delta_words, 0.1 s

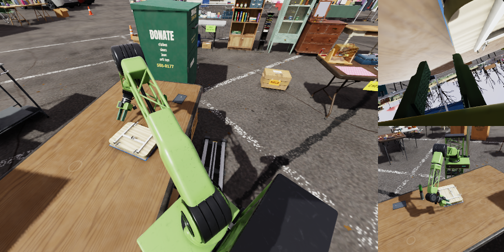R -510 716 775, -27 62 -74, 88 -16 -45, 36. Base. Camera 790, 0 71 71, 100 0 0

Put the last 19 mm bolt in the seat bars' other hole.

R right 1 down 1 away 29 tipnear 8 ccw 9 tipleft 9 B500500500
